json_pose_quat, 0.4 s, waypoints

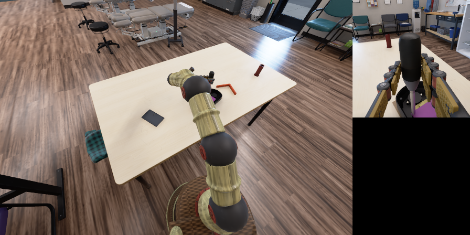R 793 -165 195, 9 -98 -16, -100 -10 1, 36. Base. Camera 52 183 793, 58 -8 -81, -13 -99 0
{"arm": {"position": [0.793, -0.165, 0.195], "rotation": [0.438, 0.567, -0.511, 0.476], "gripper": 0.036}, "base": [0.000, 0.000, 0.000]}

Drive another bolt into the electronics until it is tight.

{"arm": {"position": [0.792, -0.165, 0.192], "rotation": [0.435, 0.569, -0.513, 0.474], "gripper": 0.000}}
